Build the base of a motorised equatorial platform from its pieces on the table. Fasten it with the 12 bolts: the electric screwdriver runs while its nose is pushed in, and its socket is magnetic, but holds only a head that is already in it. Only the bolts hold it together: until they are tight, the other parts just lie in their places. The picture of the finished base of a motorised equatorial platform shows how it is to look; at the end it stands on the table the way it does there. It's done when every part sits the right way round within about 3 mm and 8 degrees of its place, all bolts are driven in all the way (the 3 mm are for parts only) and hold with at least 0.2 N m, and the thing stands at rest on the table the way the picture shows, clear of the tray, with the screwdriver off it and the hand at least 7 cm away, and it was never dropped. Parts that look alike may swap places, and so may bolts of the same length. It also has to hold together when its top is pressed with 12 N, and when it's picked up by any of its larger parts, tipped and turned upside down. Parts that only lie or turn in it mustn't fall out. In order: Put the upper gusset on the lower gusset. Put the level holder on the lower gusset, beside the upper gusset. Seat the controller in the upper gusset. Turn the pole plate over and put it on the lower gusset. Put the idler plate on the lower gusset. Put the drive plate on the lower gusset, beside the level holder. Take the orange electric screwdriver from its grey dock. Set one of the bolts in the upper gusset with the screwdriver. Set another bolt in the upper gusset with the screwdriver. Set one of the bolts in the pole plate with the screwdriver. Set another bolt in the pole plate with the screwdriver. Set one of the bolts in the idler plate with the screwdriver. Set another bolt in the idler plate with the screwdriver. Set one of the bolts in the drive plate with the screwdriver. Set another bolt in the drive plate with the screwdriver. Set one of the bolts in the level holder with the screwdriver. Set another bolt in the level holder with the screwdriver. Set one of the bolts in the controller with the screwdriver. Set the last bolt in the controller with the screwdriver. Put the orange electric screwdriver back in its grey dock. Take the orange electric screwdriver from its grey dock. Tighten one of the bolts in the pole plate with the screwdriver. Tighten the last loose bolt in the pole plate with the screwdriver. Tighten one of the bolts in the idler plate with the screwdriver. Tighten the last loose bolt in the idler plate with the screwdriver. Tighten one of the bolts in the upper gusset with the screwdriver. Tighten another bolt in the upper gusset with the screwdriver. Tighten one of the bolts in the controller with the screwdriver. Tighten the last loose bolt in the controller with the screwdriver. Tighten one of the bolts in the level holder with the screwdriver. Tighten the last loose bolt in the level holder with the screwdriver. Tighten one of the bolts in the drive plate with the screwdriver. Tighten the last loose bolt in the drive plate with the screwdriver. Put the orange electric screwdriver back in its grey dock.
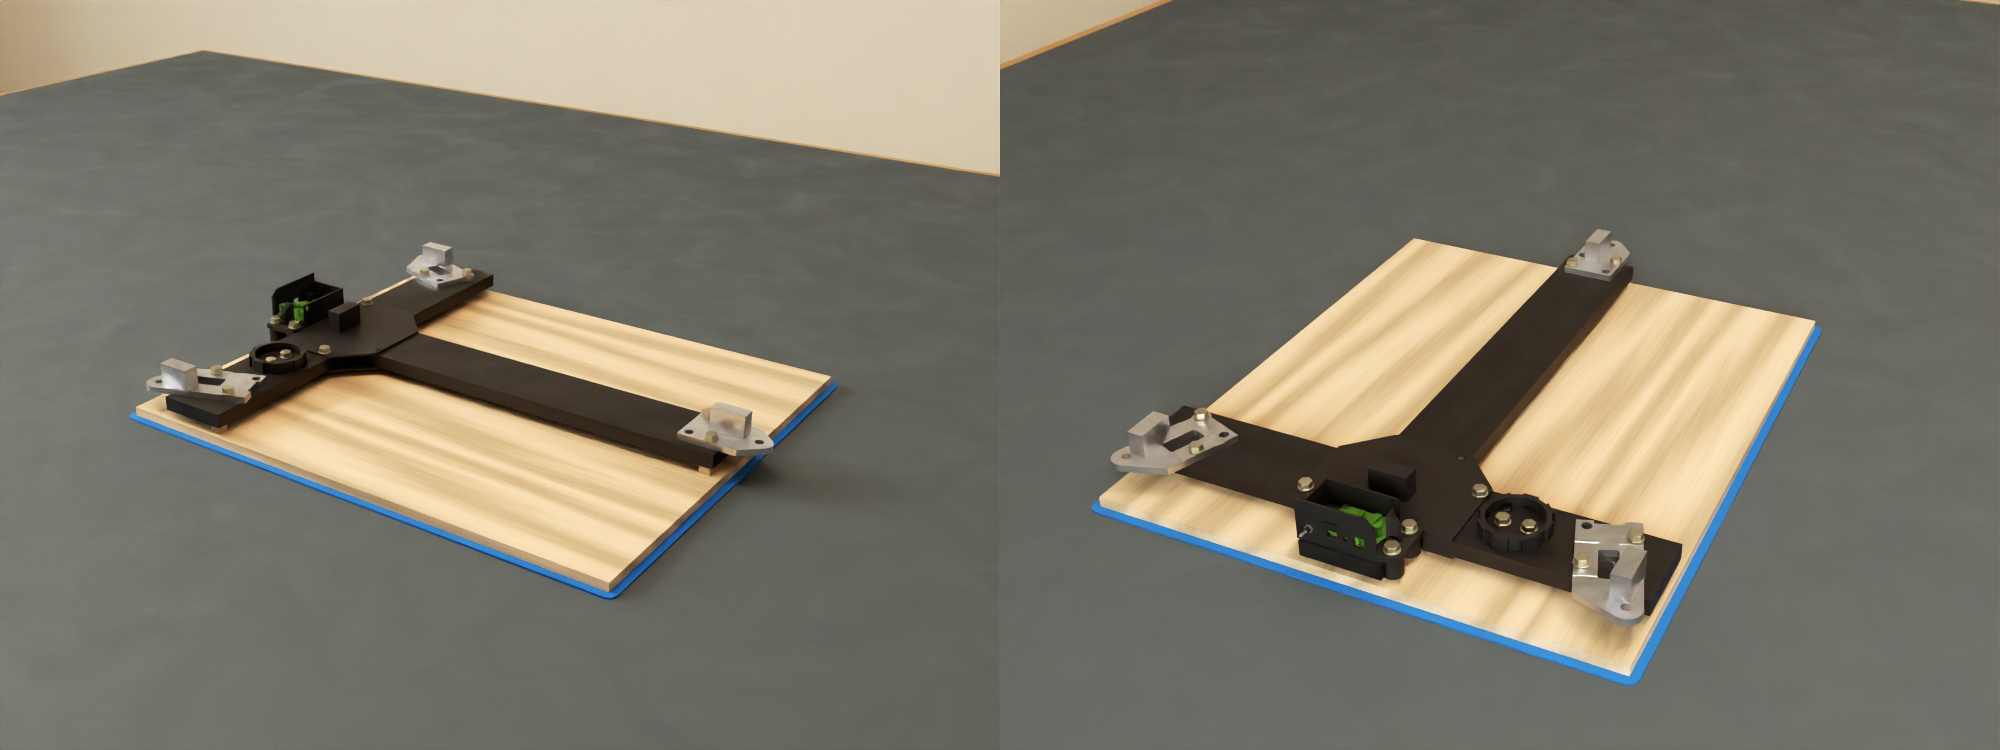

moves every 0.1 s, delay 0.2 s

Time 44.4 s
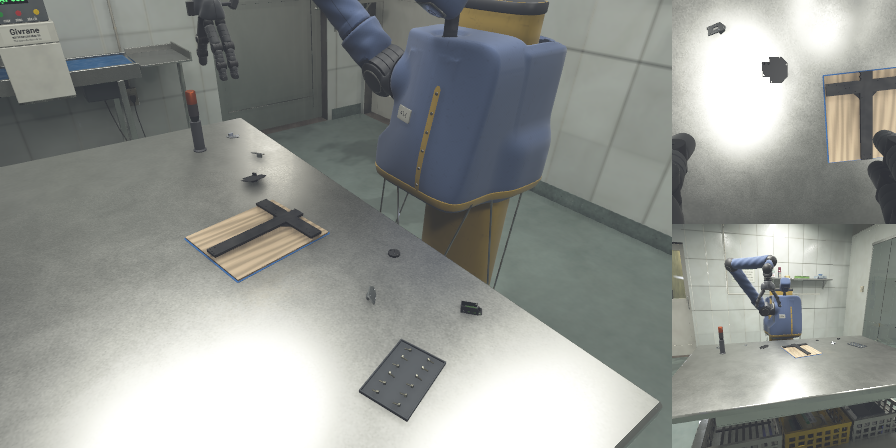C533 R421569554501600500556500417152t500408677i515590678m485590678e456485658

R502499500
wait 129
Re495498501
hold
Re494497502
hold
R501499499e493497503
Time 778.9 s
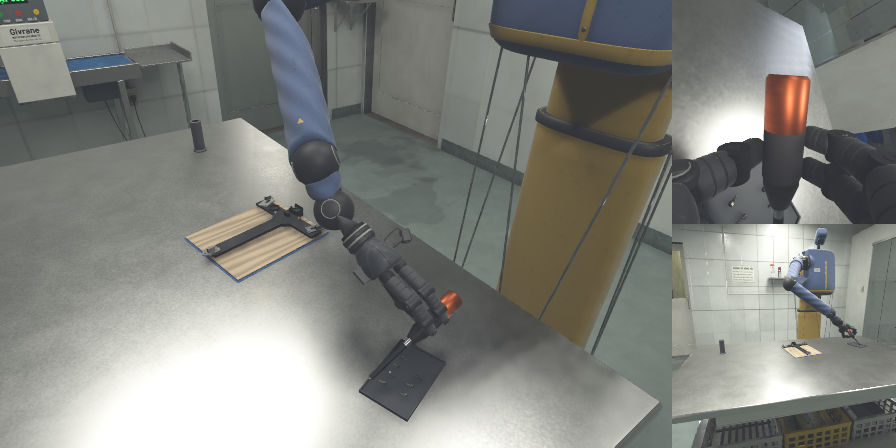C533 R542642394565556449507428431028t500473676i515524678m485524678e471526526

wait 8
R501496500
R501493500
R501488500
R500483501
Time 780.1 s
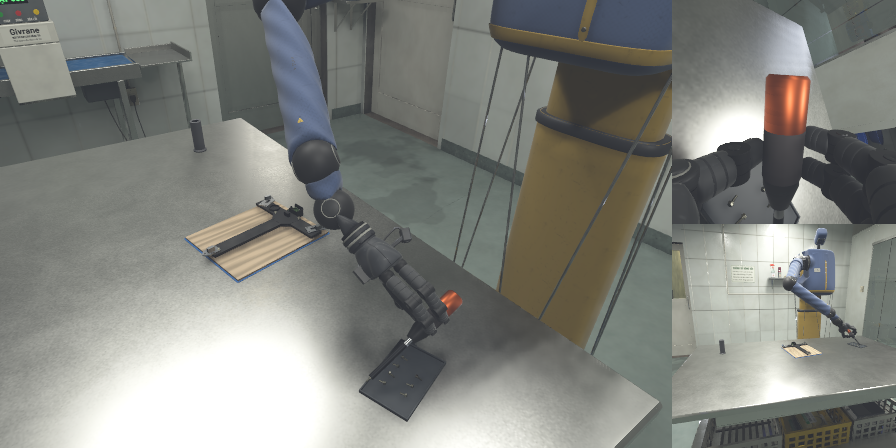C533 R542642394565556449507428431028t500473676i515524678m485524678e470526526

R498479505501502499500
R496478511501505498500e493490521
R493479520502508497500
R488481527502510496500
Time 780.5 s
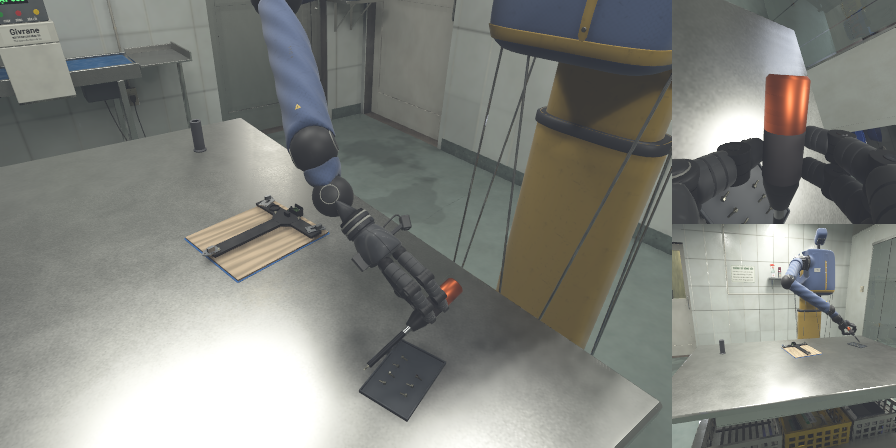C533 R541634395564556448505429430028t500473676i515524678m485524678e469523530

R483485533502513495500
R481488538502516493500e503500562
R480490542502517491500
R479489542502518491500
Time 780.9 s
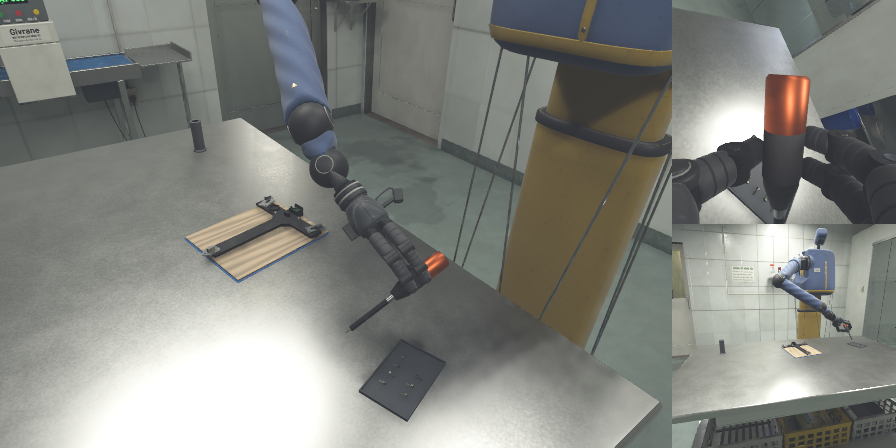C533 R533627410556553437484432428028t500473676i515524678m485524678e467520556

R480489542501517491500e512497564
R481489541500517490500
R480489541499516489500
R480490542498516489500e519494556
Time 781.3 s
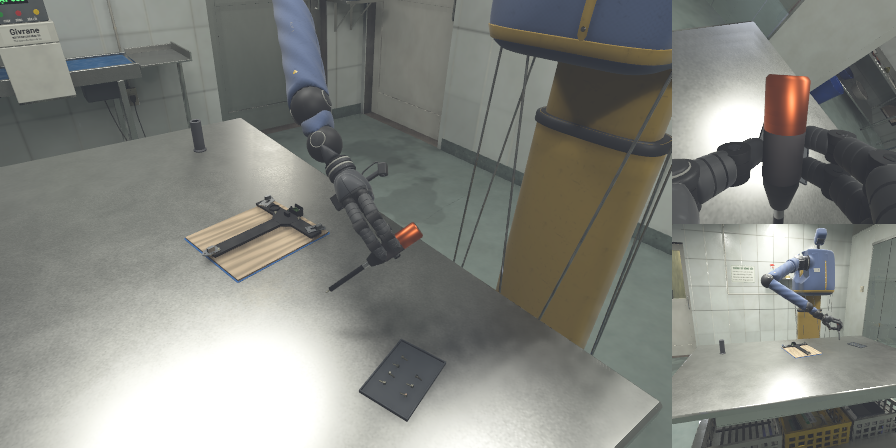C533 R523622428545548425457438435028t500473676i515524678m485524678e473519584

R479490541498516488500
R480490540497515487500
R480490539496514487500
R481489539496513487500e520490540
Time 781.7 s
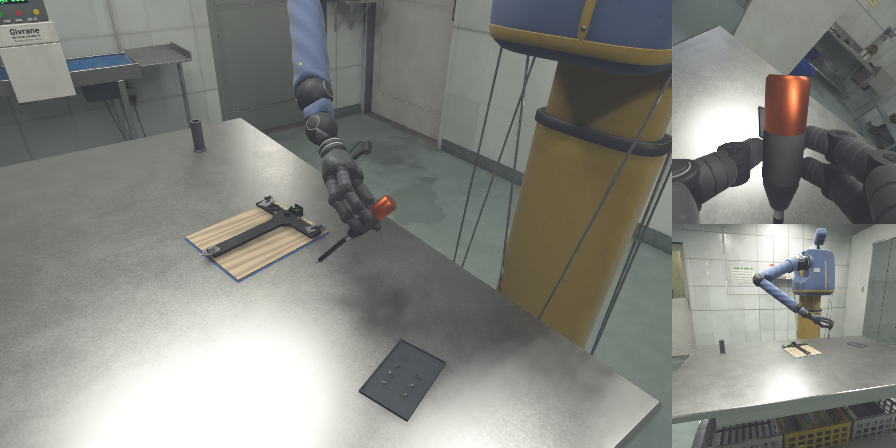C533 R514619444535540415435446447028t500473676i515524678m485524678e479517602

R481489540495513486500
R479489541494513485500
R478492543494512485500e519492530
R478493541493511485500
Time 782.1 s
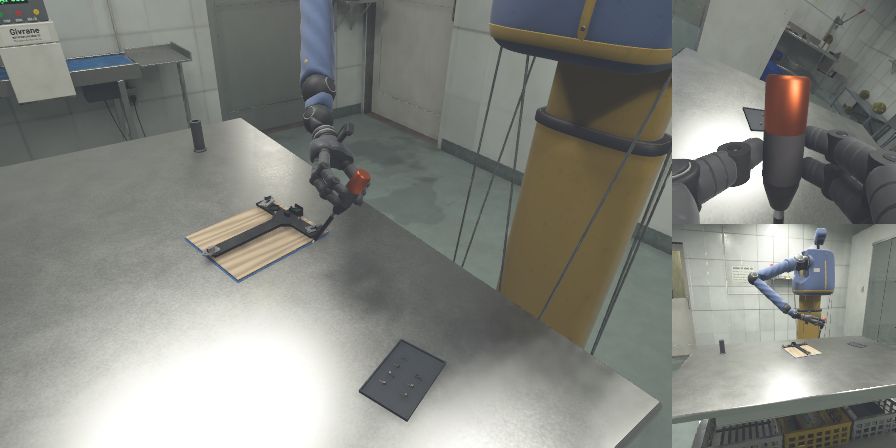C533 R503614464523527406414461468028t500473676i515524678m485524678e491511624

R478494540492510484500
R479495540492509484500
R480497537492508485500
R484499534492507486500e510507508
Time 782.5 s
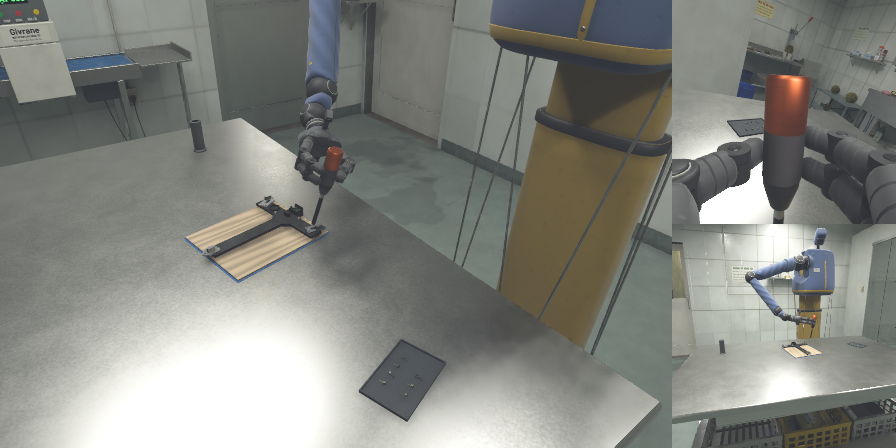C533 R493611482513513402403481484028t500473676i515524678m485524678e498509634

R488504528494506489500
R491509521495505492500
R495511513496503495500
R499511507498502498500
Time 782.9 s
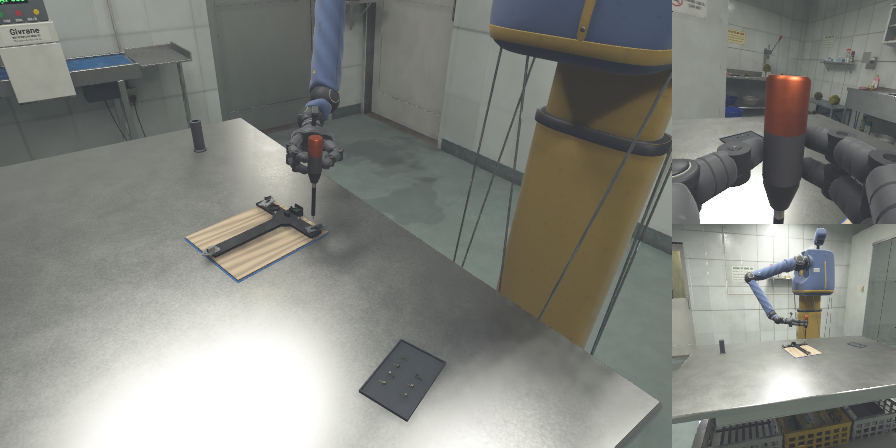C533 R487612495507503400400496493028t500473676i515524678m485524678e501510637

R501508502499501499500
R502505500
hold
R501499499
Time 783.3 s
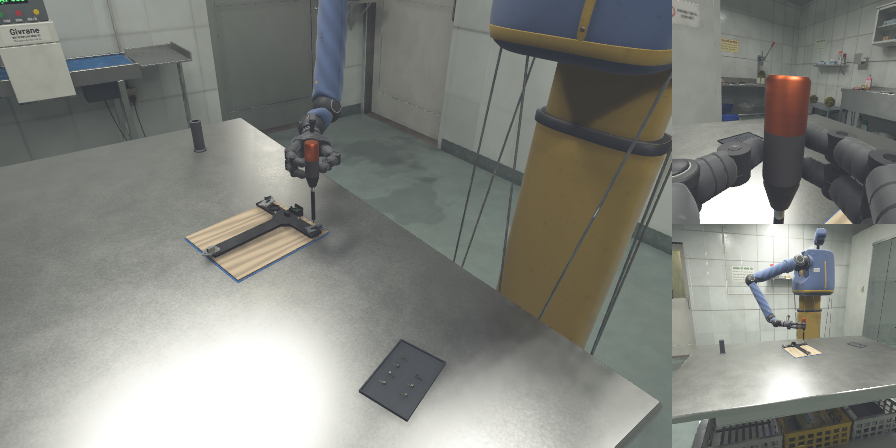C533 R486617498505500400400500495028t500473676i515524678m485524678e503516636

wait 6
Ri500484495
hold
hold
hold
hold
hold
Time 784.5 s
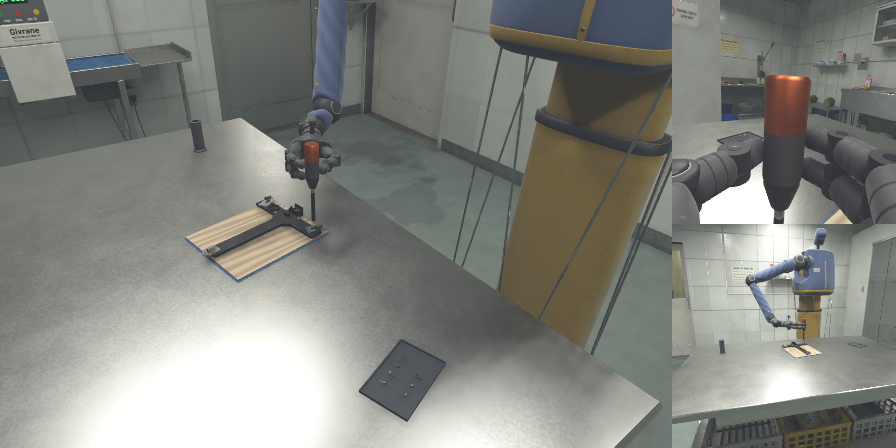C533 R485617498505500400400500495028t500473676i515524678m485524678e503516636

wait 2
R501499500
R500500501
R499501503
R499502503
R500501501
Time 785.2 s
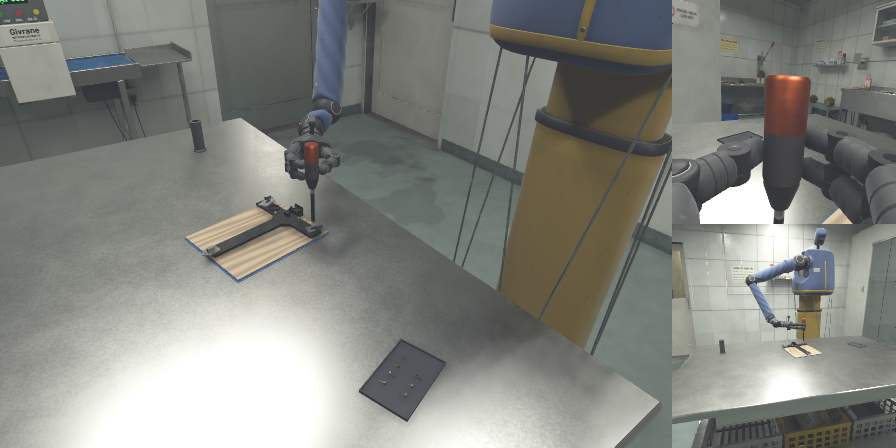C533 R485618498505500400400500495028t500473676i515524678m485524678e503517636

R501500499t500521492
R501501499
R501501500
R501500500
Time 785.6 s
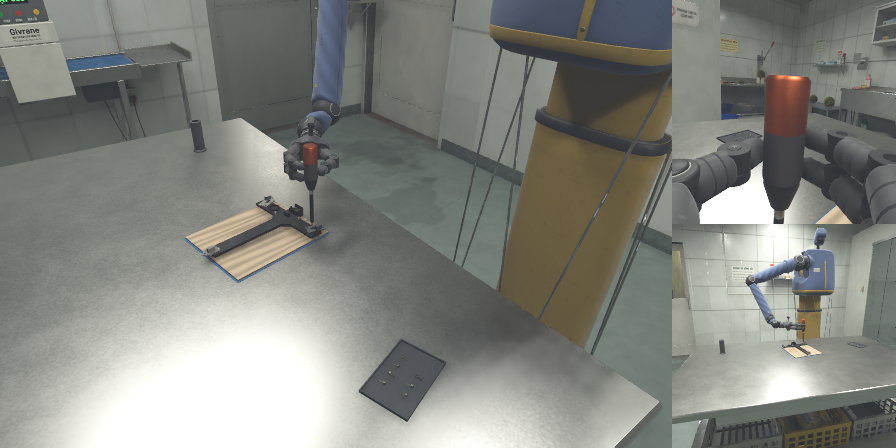C533 R484619499505500400400500495028t500473676i515524678m485524678e503518635

R501500500
R502500500
R502500500
R501500500
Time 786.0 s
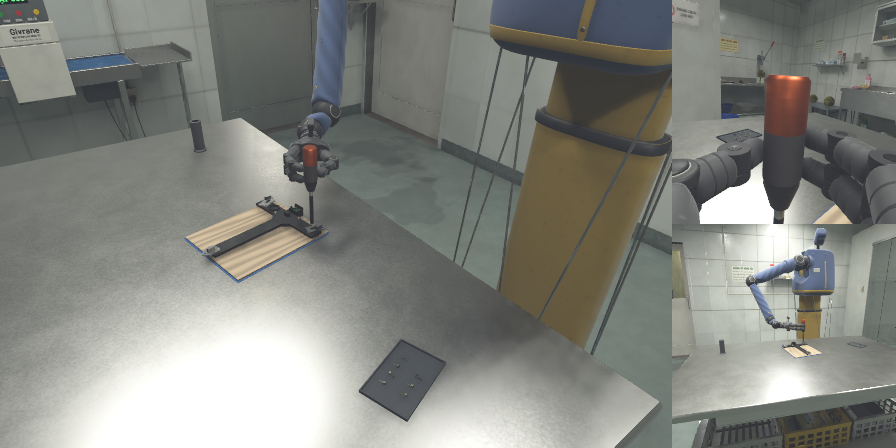C533 R484620499505500400400500495028t500473676i515524678m485524678e503518635

R501500499
R501500499
R502501500
R502500500
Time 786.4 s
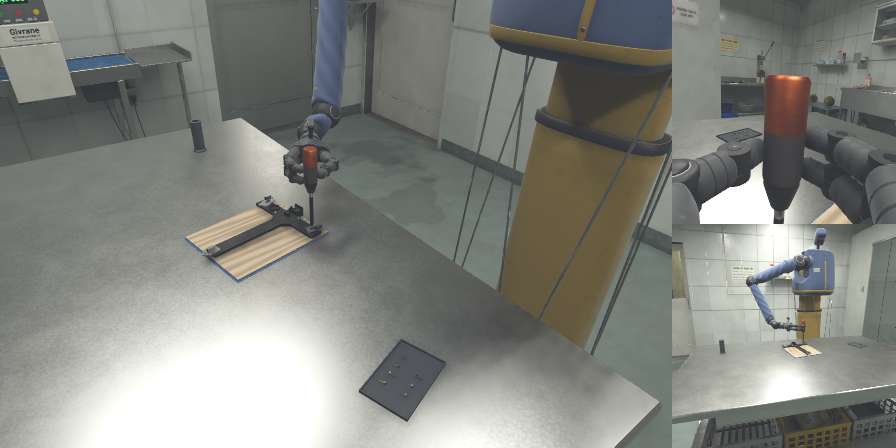C533 R484621499505500400400500495028t500473676i515524678m485524678e503519635

R502500499i500484494
R501498500
R501498500
hold
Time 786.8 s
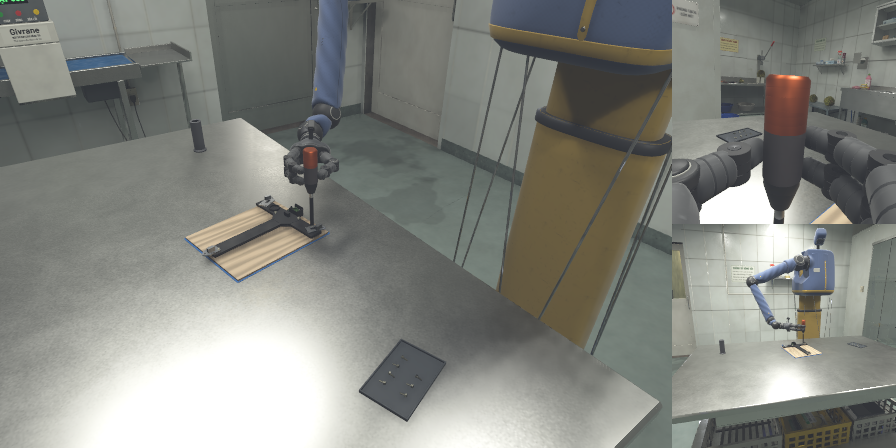C533 R484621498505500400400500495028t500473676i515524678m485524678e503520634

hold
hold
hold
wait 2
R501501499
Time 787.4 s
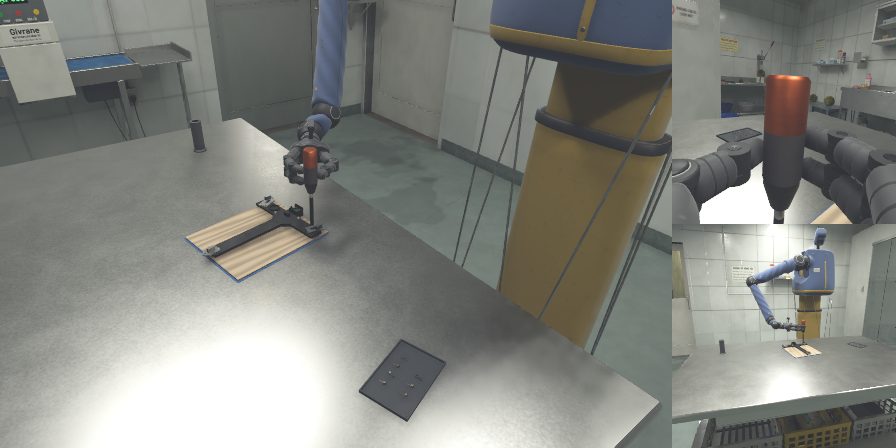C533 R484621499505500400400500495028t500473676i515524678m485524678e503519635

R502502499
R502501500
R501501500
R501501500
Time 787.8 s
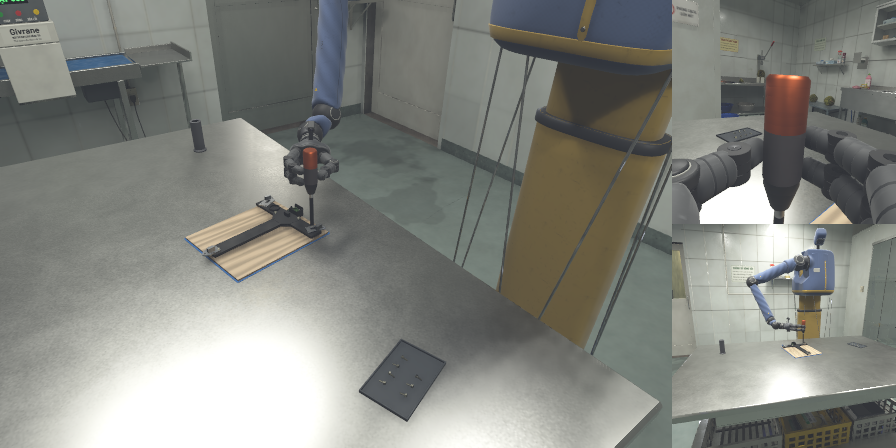C533 R484622498505500400400500495028t500473676i515524678m485524678e503520634

R502501500
hold
hold
R501501500
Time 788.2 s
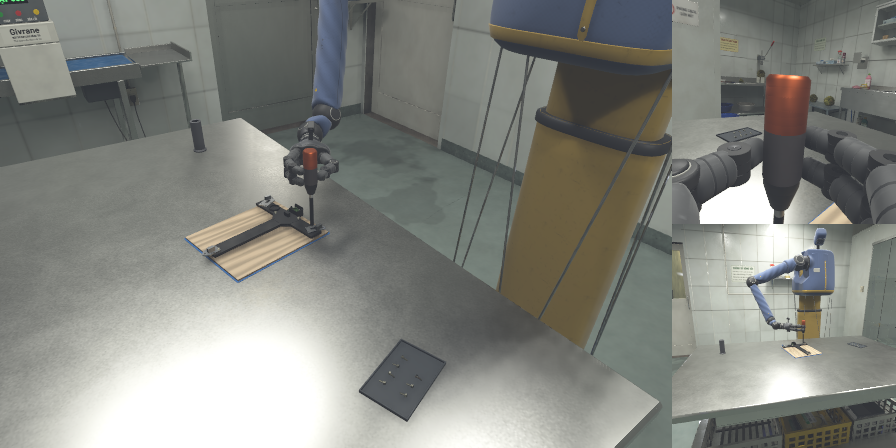C533 R484622498505500400400500495028t500473676i515524678m485524678e503520634

hold
R502501500
hold
hold
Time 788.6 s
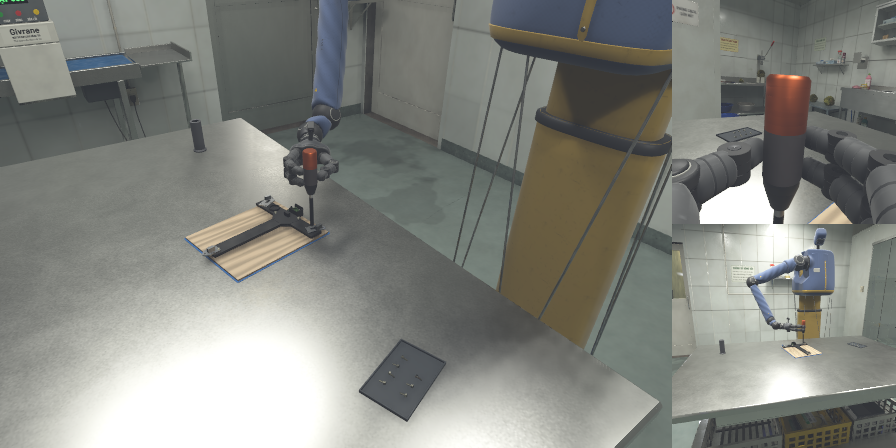C533 R484622498505500400400500495028t500473676i515524678m485524678e503520634

hold
hold
hold
hold
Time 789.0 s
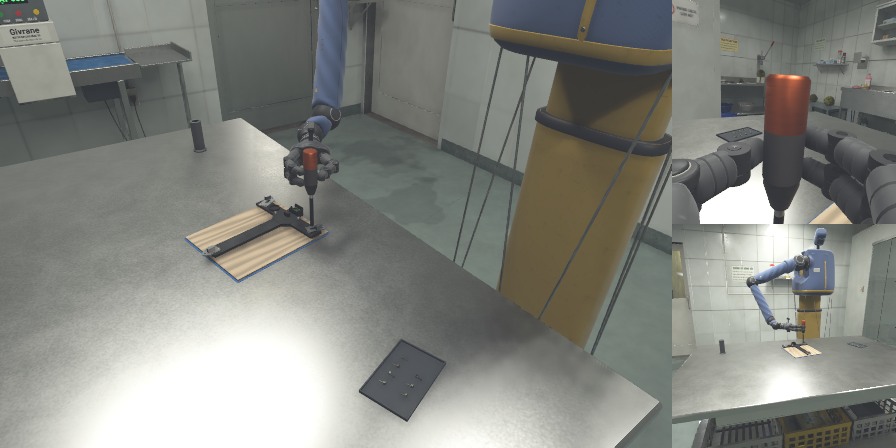C533 R484622498505500400400500495028t500473676i515524678m485524678e503520634

hold
Re534518523
R502499500
R502495502
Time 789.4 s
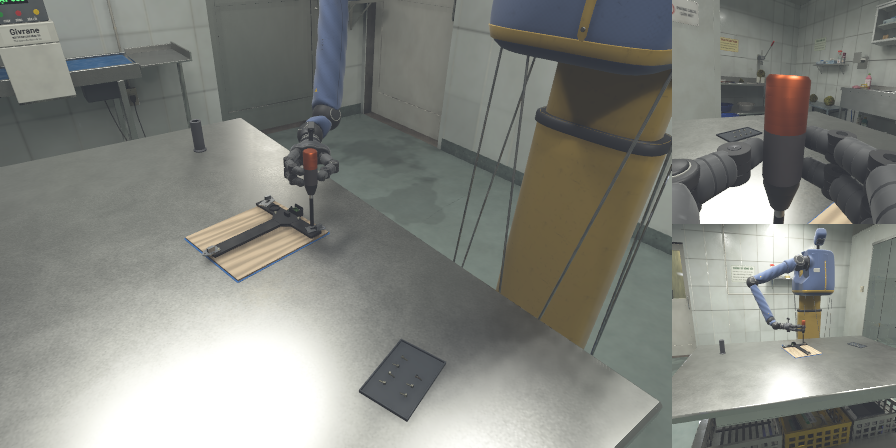C533 R484622498505500400400500495028t500473676i515524678m485524678e503520634

R501490502
R503488500
R503485496
R504489496
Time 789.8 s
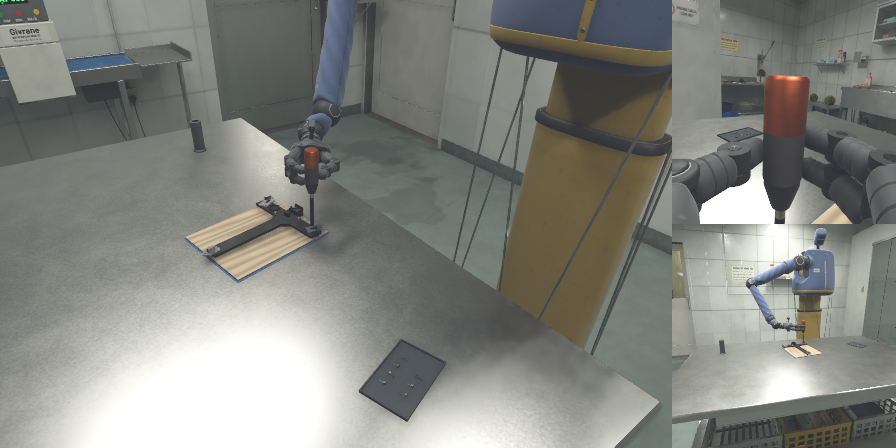C533 R485620498505500400400500495028t500473676i515524678m485524678e511522641

R503494497
hold
hold
hold
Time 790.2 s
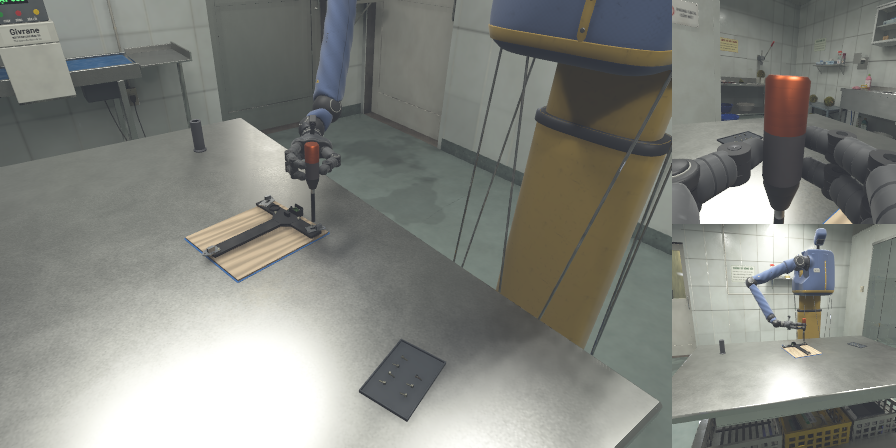C533 R486617497505500400400500495028t500473676i515524678m485524678e511521642

hold
hold
hold
hold
hold
hold
hold
hold
hold
hold
hold
hold
hold
hold
hold
hold
hold
hold
hold
hold
hold
hold
Ri500485495
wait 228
Ri500486496
hold
hold
hold
Ri500485495
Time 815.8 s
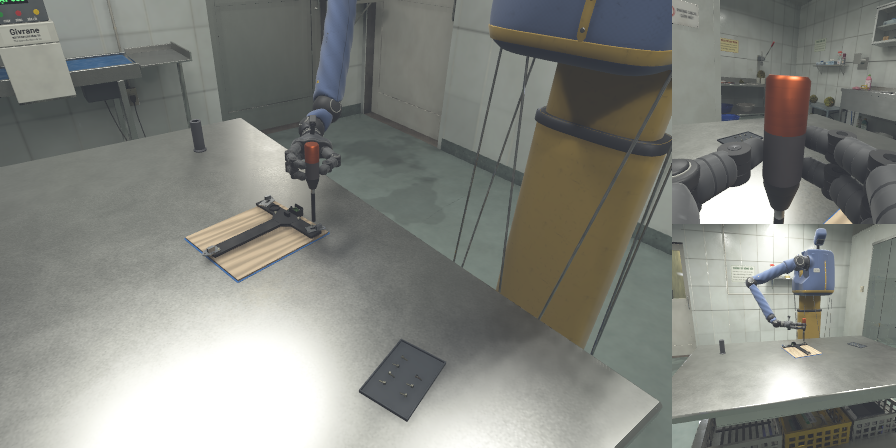C533 R486618497505500400400500495028t500473676i515524678m485524678e511521642

hold
R502497500
R502495499
R502493497
R505491491501501502500
R508490484503501503500
R511490475504501504500
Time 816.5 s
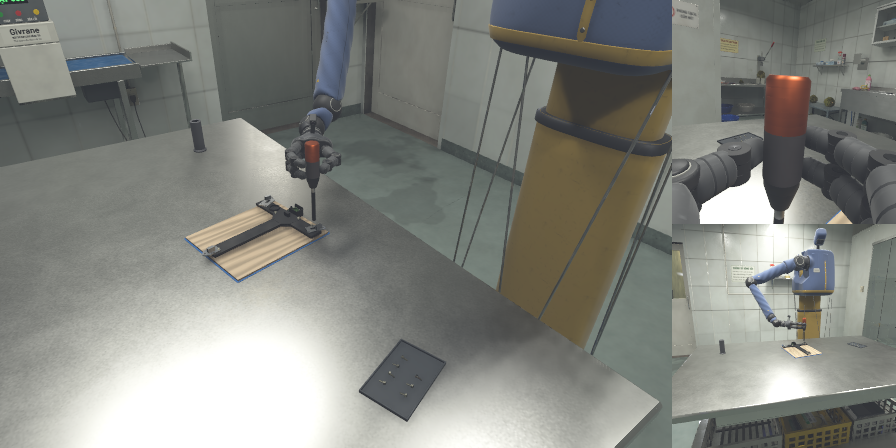C533 R486616497505500400400500495028t500473676i515524678m485524678e511520642

R514492468505501506500
R518496461506501507500e493506490
R520499458506502507500
R521501456507502508500
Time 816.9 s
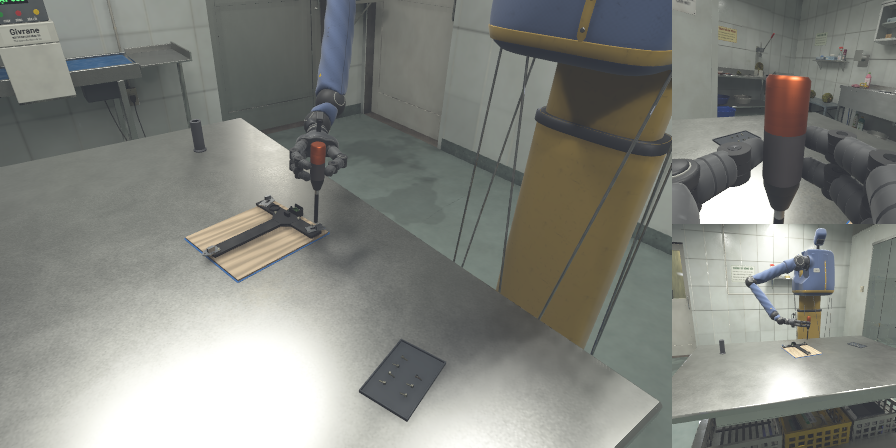C533 R490613486503505400400494497028t500474676i515524678m485524678e509520641

R522502457507502508500
R521502457507501507500e493518481
R520502458507501507500
R520502456507502508500
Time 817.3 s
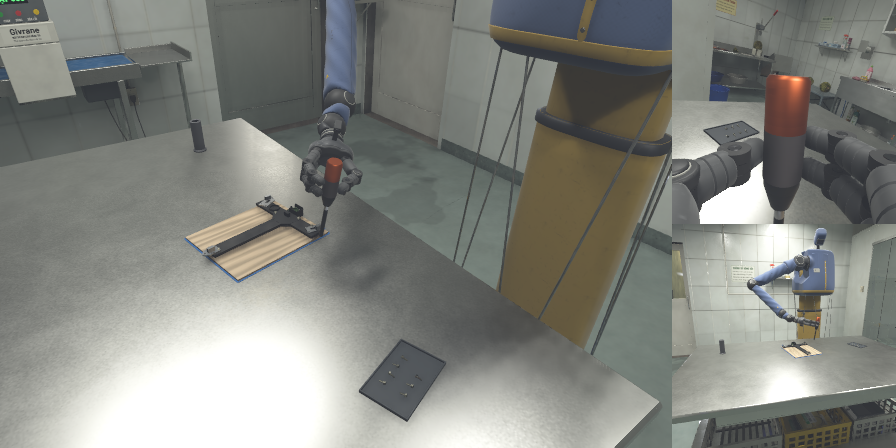C533 R498615467499515401402482499028t500473676i515524678m485524678e507527634

R521503455507502508500e495525473
R522503455507501508500
R522503455507501508500
R521503456507501508500
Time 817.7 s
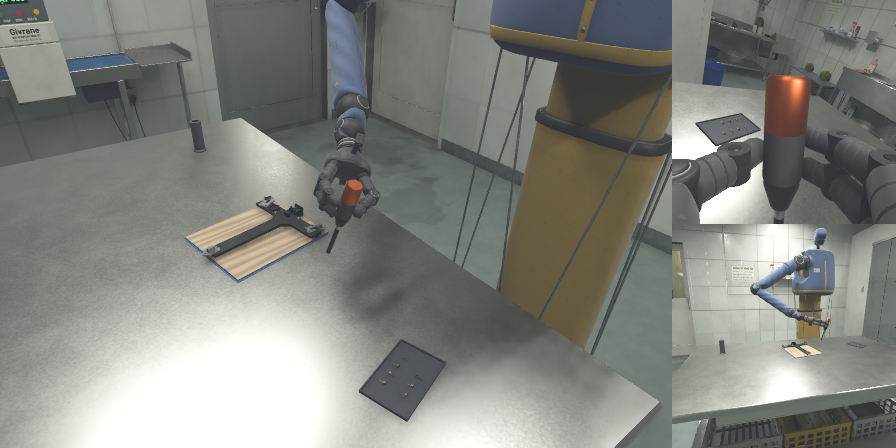C533 R506617448494524403404472499028t500473676i515524678m485524678e505537624

R521502455507501508500e496526463
R521502455507501507500
R520503454507501508500
R520505455508501508500e501527457
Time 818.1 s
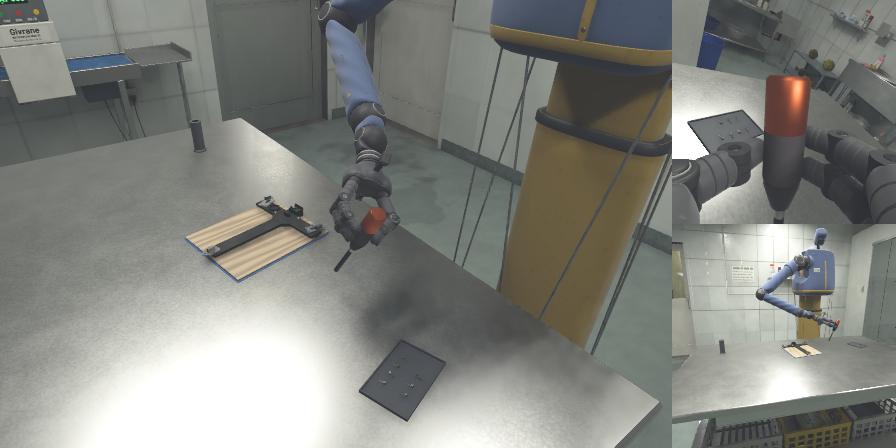C533 R515620428489533406408460496028t500473676i515524678m485524678e504551608

R520505456507501508500
R521506456507500508500e503525453
R522508457508500507500
R522507456507501507500e508523449
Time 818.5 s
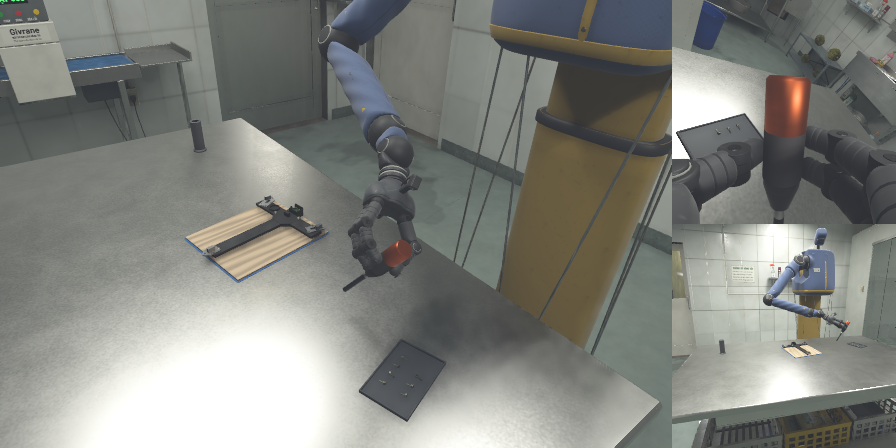C533 R524623406483542411414449492028t500473676i515524678m485524678e505567583

R523507455507501508500
R523507455508500508500e511519445
R524508455508500507500
R523507455507500507500e512514442
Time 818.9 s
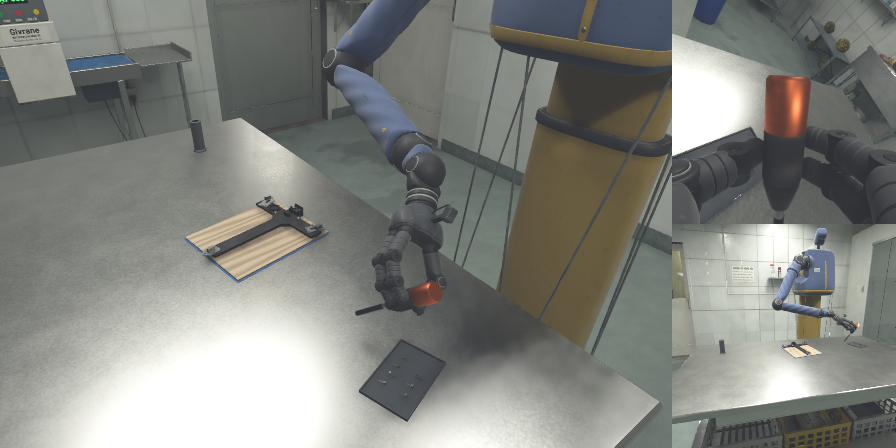C533 R531627388478548415420442488028t500473676i515524678m485524678e509575566

R522507455507500508500
R521507456507500508500e514507443
R520509461507500506500
R515510468506501505500e512502457
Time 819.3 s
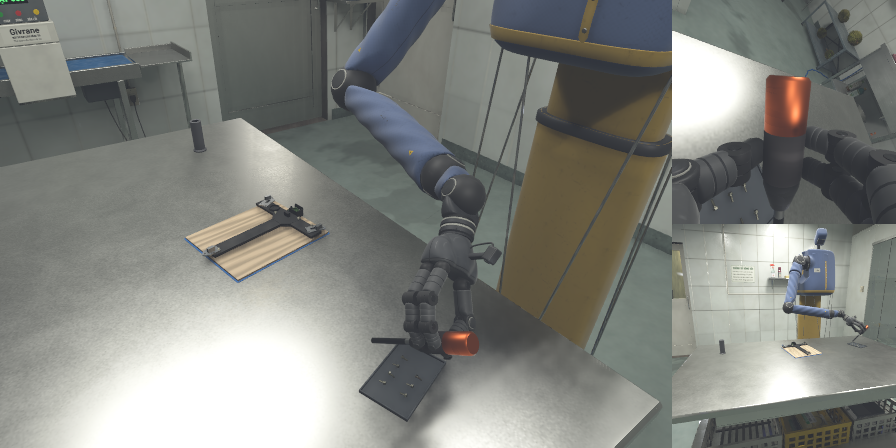C533 R540631368473554421427435481028t500473676i515524678m485524678e514581540

R511512477504500504500
R507511486503500503500
R504510493
R503507498
